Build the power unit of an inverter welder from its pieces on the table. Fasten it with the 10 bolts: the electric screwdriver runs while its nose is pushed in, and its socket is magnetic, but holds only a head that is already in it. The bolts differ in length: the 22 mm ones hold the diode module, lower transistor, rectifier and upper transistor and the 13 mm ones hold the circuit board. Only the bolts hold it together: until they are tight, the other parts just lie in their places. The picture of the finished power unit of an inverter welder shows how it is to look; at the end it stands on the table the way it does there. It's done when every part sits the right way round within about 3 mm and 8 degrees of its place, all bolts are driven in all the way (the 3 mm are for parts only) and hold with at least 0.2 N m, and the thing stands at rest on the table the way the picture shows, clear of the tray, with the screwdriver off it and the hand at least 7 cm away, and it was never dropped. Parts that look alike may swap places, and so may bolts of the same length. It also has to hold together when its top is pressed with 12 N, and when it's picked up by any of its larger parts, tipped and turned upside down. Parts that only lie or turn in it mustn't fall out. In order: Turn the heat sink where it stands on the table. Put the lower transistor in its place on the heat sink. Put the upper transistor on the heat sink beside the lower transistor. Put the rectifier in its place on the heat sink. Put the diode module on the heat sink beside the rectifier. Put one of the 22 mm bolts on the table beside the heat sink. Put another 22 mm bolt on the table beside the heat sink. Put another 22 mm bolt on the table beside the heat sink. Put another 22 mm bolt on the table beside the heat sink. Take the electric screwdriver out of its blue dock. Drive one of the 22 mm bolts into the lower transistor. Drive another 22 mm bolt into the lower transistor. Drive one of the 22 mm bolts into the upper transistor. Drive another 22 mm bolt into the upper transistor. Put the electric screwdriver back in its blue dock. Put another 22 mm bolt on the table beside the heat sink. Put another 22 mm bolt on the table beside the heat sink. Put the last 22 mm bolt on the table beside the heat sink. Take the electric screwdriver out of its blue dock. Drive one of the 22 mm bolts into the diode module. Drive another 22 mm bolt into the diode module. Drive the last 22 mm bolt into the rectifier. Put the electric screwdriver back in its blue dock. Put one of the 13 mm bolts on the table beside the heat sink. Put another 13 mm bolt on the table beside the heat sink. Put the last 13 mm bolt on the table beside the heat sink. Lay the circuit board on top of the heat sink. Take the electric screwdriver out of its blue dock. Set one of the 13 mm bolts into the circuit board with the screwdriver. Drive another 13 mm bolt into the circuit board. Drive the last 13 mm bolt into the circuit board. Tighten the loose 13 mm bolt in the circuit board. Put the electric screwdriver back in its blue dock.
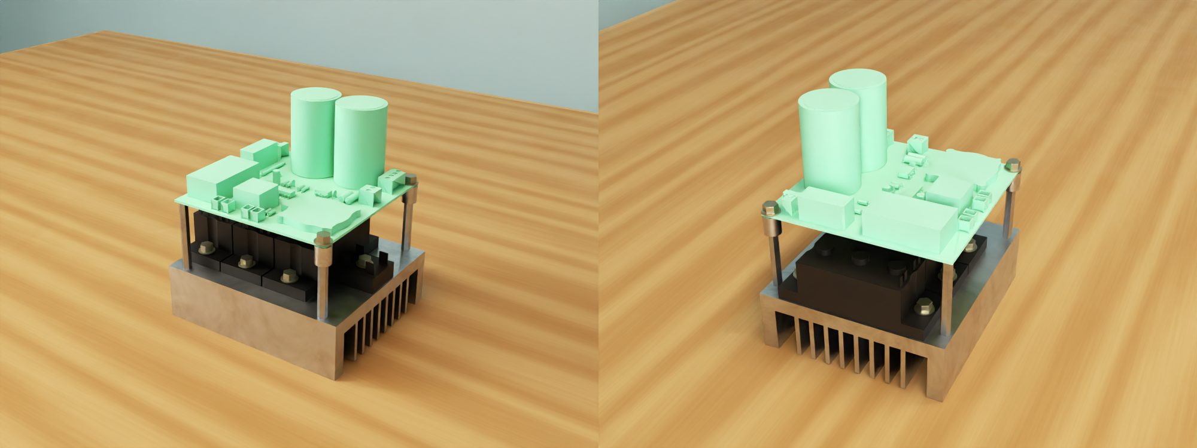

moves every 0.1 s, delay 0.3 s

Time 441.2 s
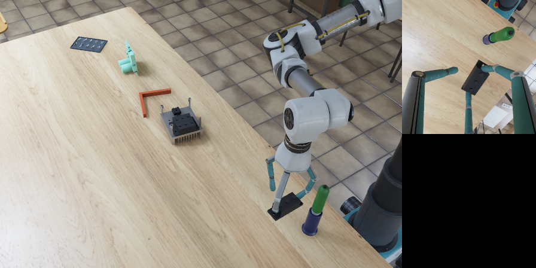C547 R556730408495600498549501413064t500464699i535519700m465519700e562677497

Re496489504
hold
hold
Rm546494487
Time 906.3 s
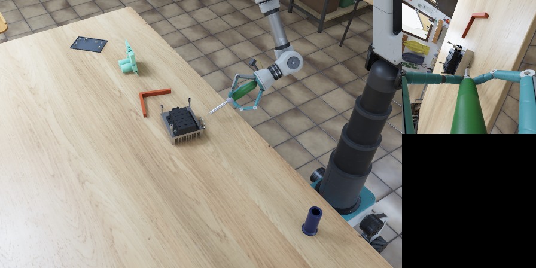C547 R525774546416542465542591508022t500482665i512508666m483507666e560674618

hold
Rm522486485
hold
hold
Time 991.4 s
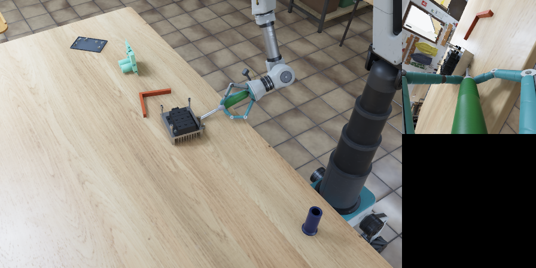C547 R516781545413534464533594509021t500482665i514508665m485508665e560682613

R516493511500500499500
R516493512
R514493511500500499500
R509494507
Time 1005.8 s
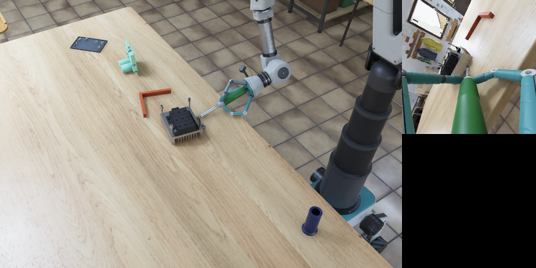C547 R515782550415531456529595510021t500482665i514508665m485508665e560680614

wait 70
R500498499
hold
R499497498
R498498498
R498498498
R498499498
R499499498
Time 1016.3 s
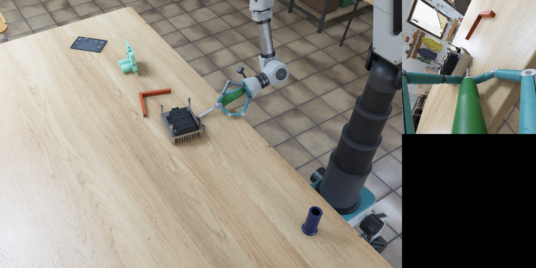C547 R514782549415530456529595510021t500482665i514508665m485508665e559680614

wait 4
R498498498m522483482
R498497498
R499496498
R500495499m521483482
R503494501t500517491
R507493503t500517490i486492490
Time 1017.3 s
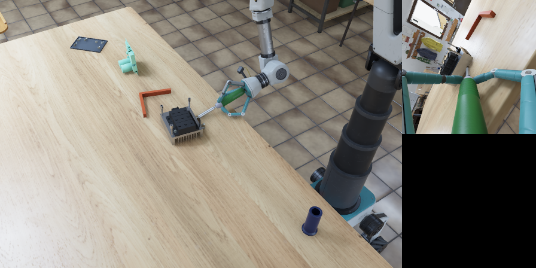C547 R513782549415530456529595510021t500482665i514508665m485508665e559680614

R515492504500501499500t500518490
R523490505501503498500
R527490504501505497500
R525491502502507497500m522483481
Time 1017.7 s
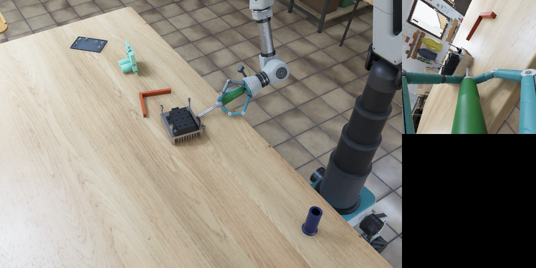C547 R514781549415531456529595510021t500482665i514508665m485508665e559679615

R520494501502506497500i486490490
hold
hold
hold
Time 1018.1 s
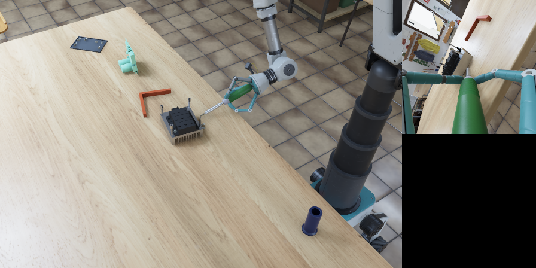C547 R521778551414533461532594509021t500482665i514509665m485508665e561678617

hold
hold
hold
hold
hold
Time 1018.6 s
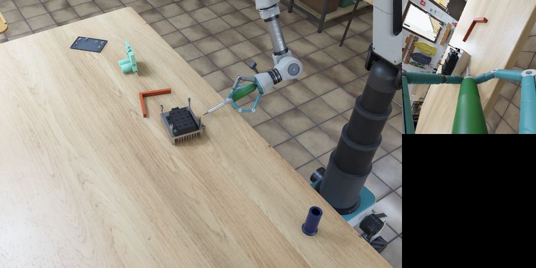C547 R524778551414535464534594509021t500482665i514509666m485508665e562679617

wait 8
Ri486489490m522484481
hold
hold
Rm523483481
hold
Rm522484481
Rm522484482
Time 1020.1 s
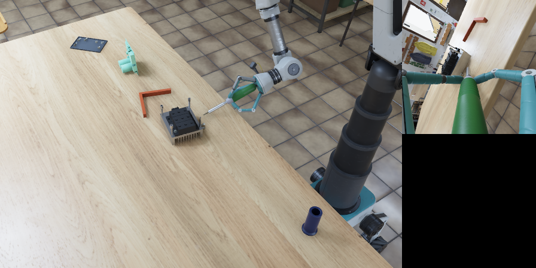C547 R524778551414535464534594509021t500482665i514508666m485508665e562679617

hold
Rm522484481
hold
hold
hold
hold
hold
hold
hold
hold
hold
hold
hold
hold
hold
hold
hold
Ri485489489
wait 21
Rm522485481
hold
hold
Rm523484481
hold
hold
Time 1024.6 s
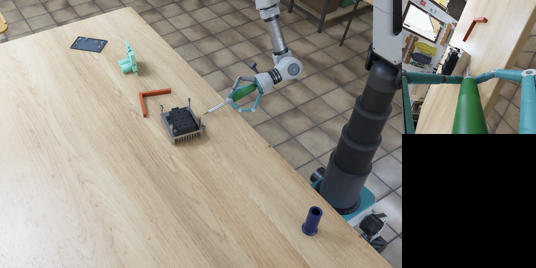C547 R524778551414535464534594509021t500482665i515508666m485508665e562679617

Rm522485481
hold
Rm522484481
hold
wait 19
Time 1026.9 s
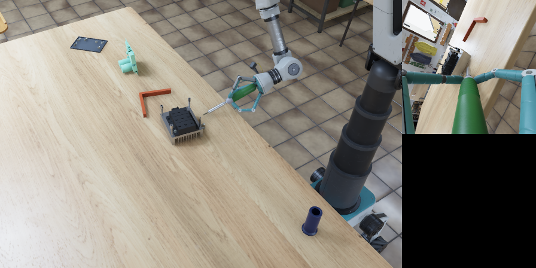C547 R524778551414535464534594509021t500482665i515508666m486508665e562679617

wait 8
Ri485488488
hold
Rm523484481
hold
hold
Rm522485481
hold
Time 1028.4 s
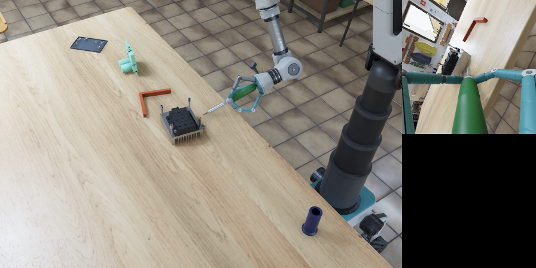C547 R524778551414535464534594509021t500482665i515508666m486508665e562679617

hold
Rm522484481
hold
hold
hold
hold
Ri484489488
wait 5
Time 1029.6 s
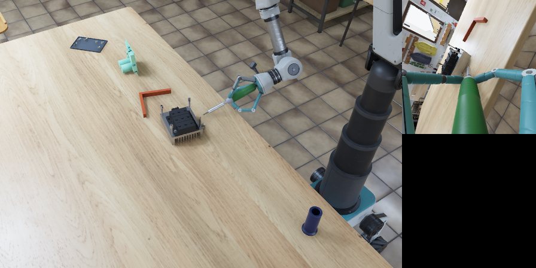C547 R524778551414535464534594509021t500482665i515508665m486508665e562679617

hold
R501496499500500499500
R501491499500500497500
R499484499501501493500
R496475498501502488500
R492466495502503482500
R488457494502505476500
R484450491502507471500
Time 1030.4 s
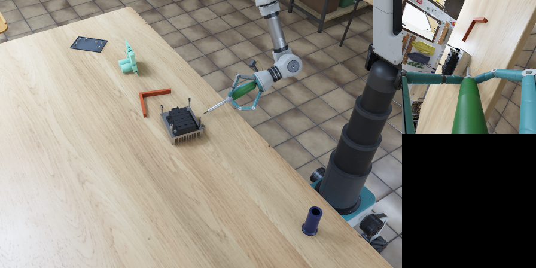C547 R523776551415539465538592509021t500482665i515508666m486508665e561676619

R481447489501508469500
R480449487501509469500t500517491
R481454487501509471500
R482459487502508473500
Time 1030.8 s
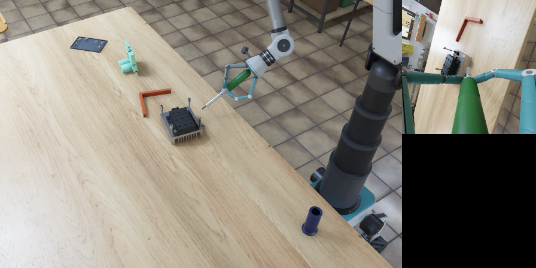C547 R519765550427562472563577508021t500482665i515508666m486508665e561657628

R481463485503509475500
R480467480504509475500
R479472473505510475500
R478477465506510475500
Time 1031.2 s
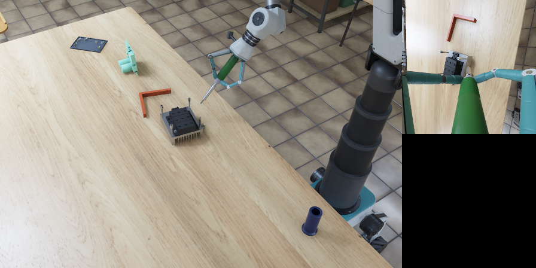C547 R513752547449583479585553501021t500482665i515508666m486508665e566641634

R476483456506510476500e453521454
R475487450506509477500
R475490450507508479500
R479492455506507482500m521484482
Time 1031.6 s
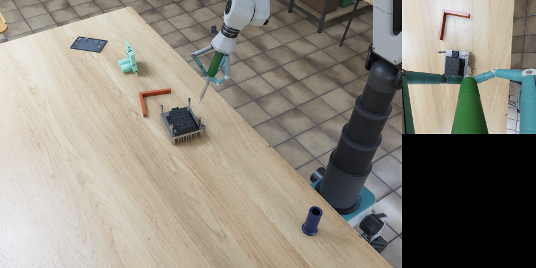C547 R506745539472595488596528492021t500482665i515508666m487508665e559643628

R484494464505506487500i483490488
R490495475504504491500
R494495485
R498497493501501498500
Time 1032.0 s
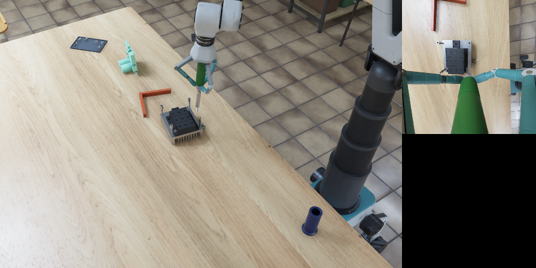C547 R499743525494600496599505484021t500482665i515508666m487508665e542650609

Rm520485483
hold
hold
hold
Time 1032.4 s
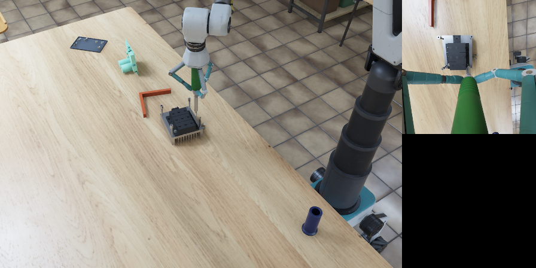C547 R497743519501600499598499482021t500482665i515508666m487507665e537652599

hold
hold
hold
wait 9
Ri483489487
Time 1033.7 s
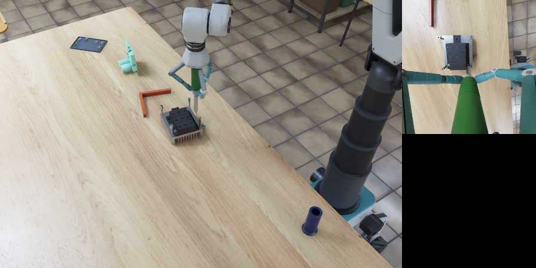C547 R497743520500600499598499482021t500482665i515508666m487507665e537652599

hold
hold
hold
hold
hold
hold
hold
Rm520485484
Rt500517490
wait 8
Ri482489487
hold
hold
hold
hold
hold
hold
Rm519486484
hold
hold
Ri482488486
hold
hold
Rt500518490
hold
hold
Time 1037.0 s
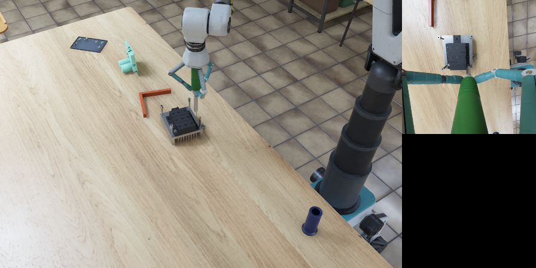C547 R497743520500600499598499482021t500482665i515508666m486507665e537652599

hold
Rm519486485
hold
hold
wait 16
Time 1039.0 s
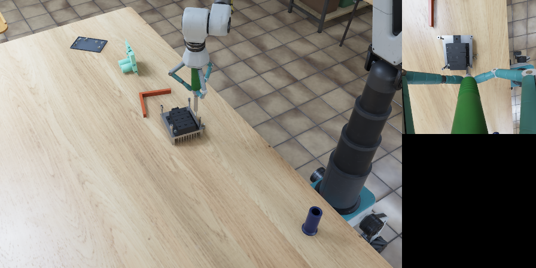C547 R497743520500600499598499482021t500482665i515508666m486507665e537652599

hold
Rm519486486
hold
hold
hold
hold
Ri482488485
hold
hold
hold
hold
Rm518487486
hold
hold
Ri481488485
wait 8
Ri481487485
hold
hold
hold
hold
hold
hold
hold
Rm518487487
hold
hold
R502500500
R502504500
R502511499
R502518498499500501500
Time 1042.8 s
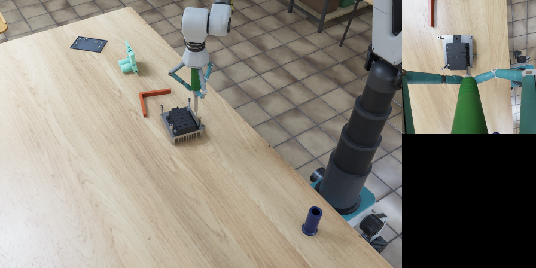C547 R497743520500600499598499482021t500482665i515508666m486507665e537652599

R502521497
R502520498i481487484
R502515499499500501500
R502510499
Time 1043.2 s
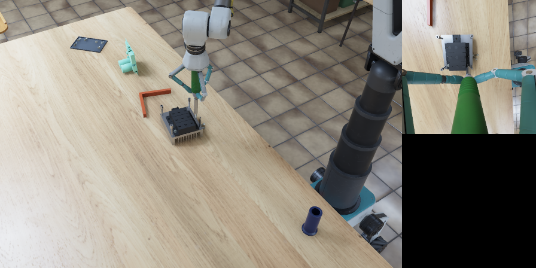C547 R497746519500600499598500482021t500482665i515508666m486507665e537653599

R502505499
hold
R501499500
R501498500
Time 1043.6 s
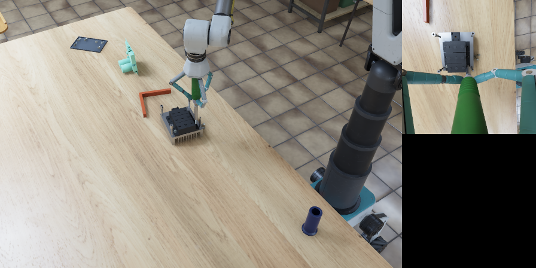C547 R497753519500600498598500482021t500482665i515508665m486507665e537655598

hold
hold
hold
hold
Rt500518489
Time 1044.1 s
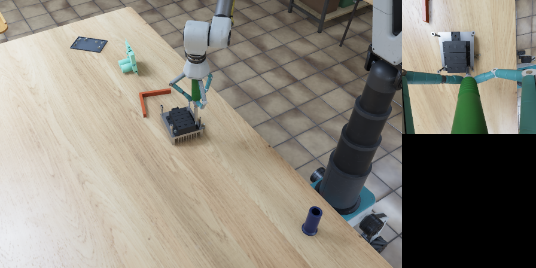C547 R497754519499600498598500482021t500482665i515508665m486507665e537656598

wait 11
Ri480487483
hold
hold
hold
hold
hold
hold
hold
Ri480486483
Rm518488488
hold
hold
hold
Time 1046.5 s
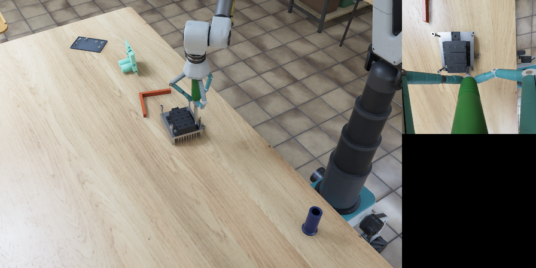C547 R497754519499600498598500482021t500482665i515508665m486507665e537656598

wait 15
Rm517488488
hold
hold
hold
hold
hold
hold
hold
hold
hold
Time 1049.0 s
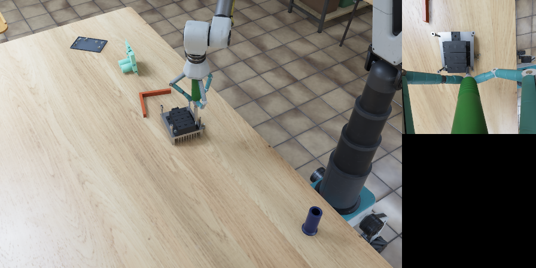C547 R497754519499600498598500482021t500482665i515508665m486507665e537656598

hold
hold
hold
Ri480486482
hold
hold
hold
hold
hold
hold
hold
Rm517488489
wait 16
R502498500
R502499500i479486482m517489489
R502500500
R502500499
R502501499
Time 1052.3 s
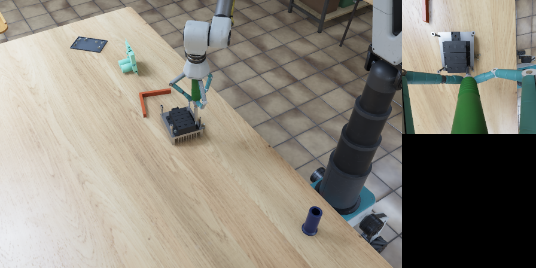C547 R497754519499600498598500482021t500482665i515508665m486507665e537656598

hold
R502501500
R501501500
R501501500
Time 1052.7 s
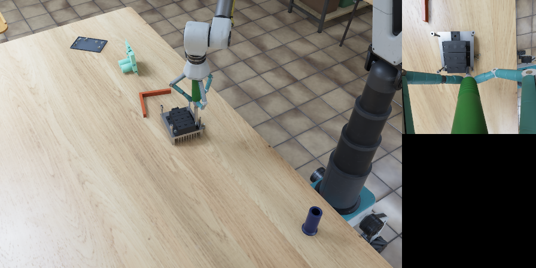C547 R497755519499600498598500482021t500482665i515508665m486508665e537656598

hold
R502498499
hold
hold
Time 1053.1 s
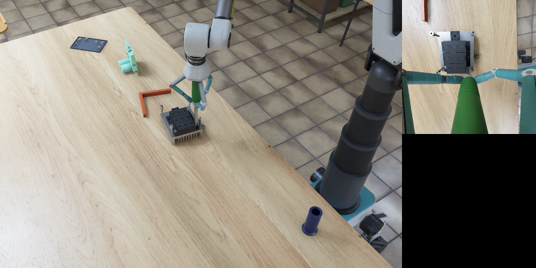C547 R497756519499600498598500482021t500482665i515508665m486508665e537657598

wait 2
R501499500
R501500500
R502502500
R502504499
R502504499
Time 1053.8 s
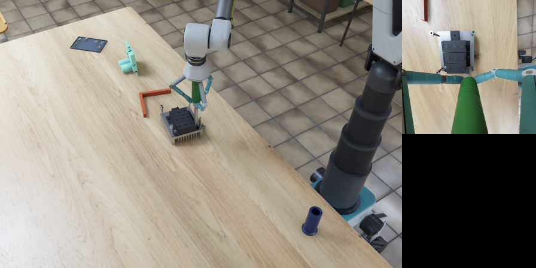C547 R497756519499600498598500482021t500482665i515508665m486508665e537657598

R501504499
R501503500
R501502500
R502501501
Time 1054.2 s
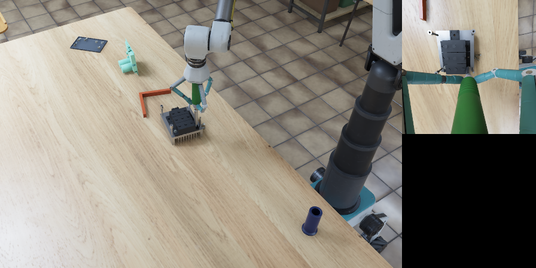C547 R497758519499600498598500482021t500482665i515508665m486508665e537658597

Rm517489490
hold
hold
hold
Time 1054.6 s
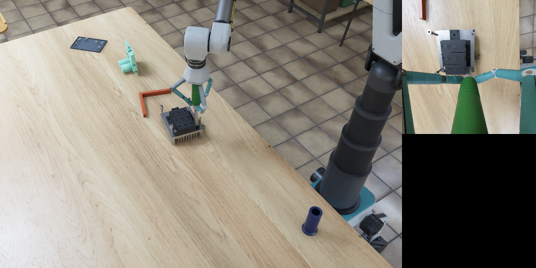C547 R497759519499600497598500482021t500482665i515508665m486508665e537658597

hold
hold
hold
hold
hold
hold
hold
hold
hold
Ri479485482
hold
hold
hold
hold
hold
hold
hold
hold
hold
hold
hold
hold
hold
hold
hold
hold
hold
hold
hold
hold
hold
hold
hold
hold
Ri479485481
Rm516490490
hold
hold
hold
hold
hold
hold
hold
hold
Rt500518489
hold
hold
hold
hold
hold
R501500500
hold
hold
hold
hold
hold
Rm516490491
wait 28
R502501500500501500500
R502502500
R502502501
hold
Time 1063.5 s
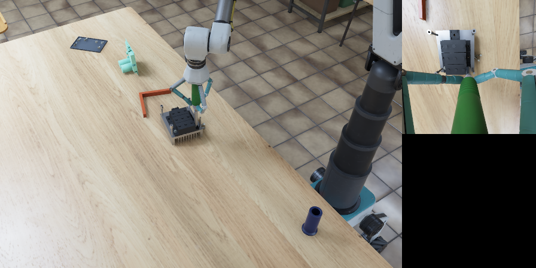C547 R497759519499600497598500482021t500482665i515508665m486508665e537658597

R502501501500501500500
Re499498499
R502502501
R502502500501501500500
Ri478485482
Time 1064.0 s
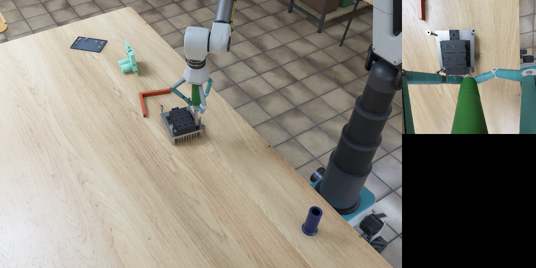C547 R497759519499600497598500481021t500482665i515508665m486508665e537658597

R502502500
hold
R502502501500501500500
hold
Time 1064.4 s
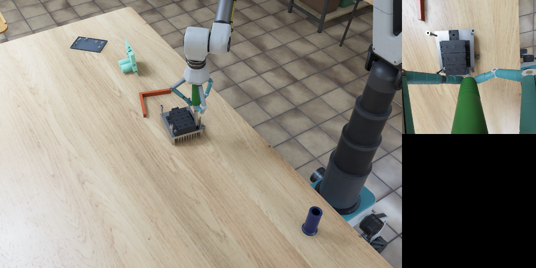C547 R497759519499600497598500479021t500482665i515508665m486508665e537658597

hold
R502502500500501500500
hold
hold
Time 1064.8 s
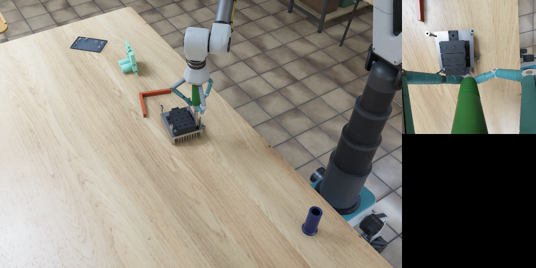C547 R497759519499600498598500479021t500482665i515508665m486508665e537658597

hold
R501502500500501500500
hold
R502503500
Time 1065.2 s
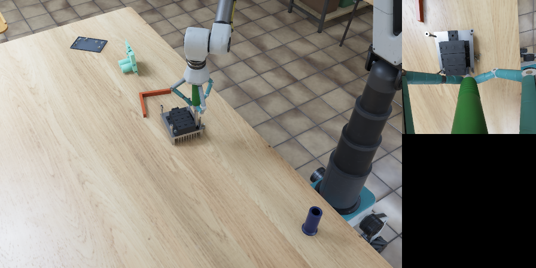C547 R497759519499600498598500478021t500482665i515508665m486508665e537658597

R502503500500501500500
hold
hold
hold
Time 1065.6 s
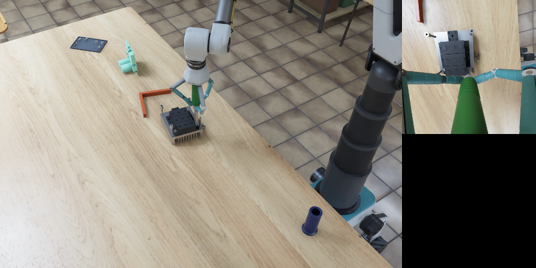C547 R497760519499600498597500477021t500482665i515508665m486508665e537658597

R502502500500501500500
hold
hold
R503502500500501500500
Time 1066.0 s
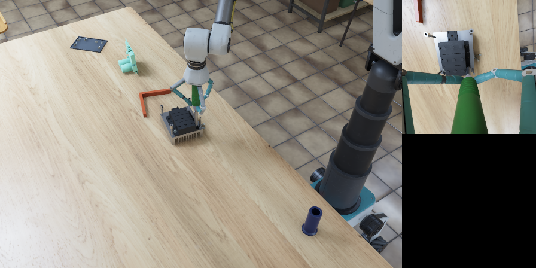C547 R497760519499600498597500476021t500482665i515508665m486508665e537658597

hold
R503503500
hold
R503503500500501500500
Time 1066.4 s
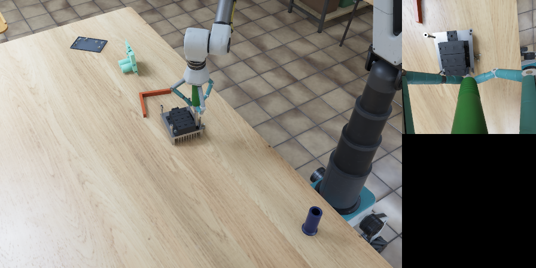C547 R497760519499600498597500475021t500482665i515508665m486508665e537658597

hold
R504502500
hold
R504502500500501499500m515490491
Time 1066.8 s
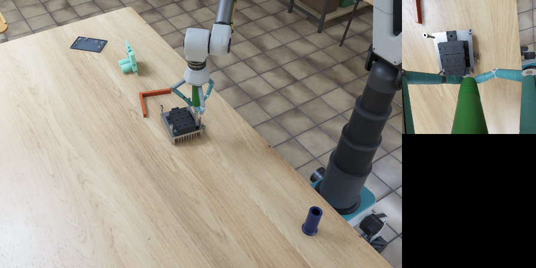C547 R497760519499600497597500475021t500482665i515508665m486508665e537658597

hold
hold
R503503499
R503503499500501499500
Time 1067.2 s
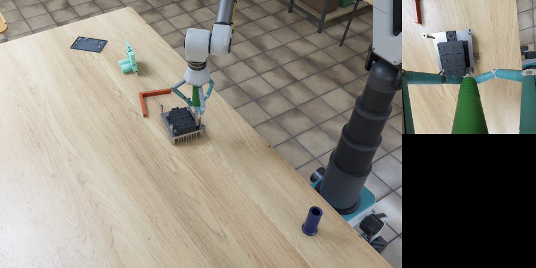C547 R498760519499600497597501474021t500482665i515508665m486508665e537659597

Rt500517490
hold
R504503500500501500500
Rt500518489
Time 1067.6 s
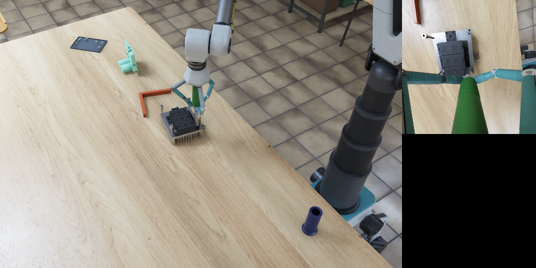C547 R498761519499600498596500473021t500482665i515508665m486507665e537659597

hold
R503503500500501499500
hold
hold
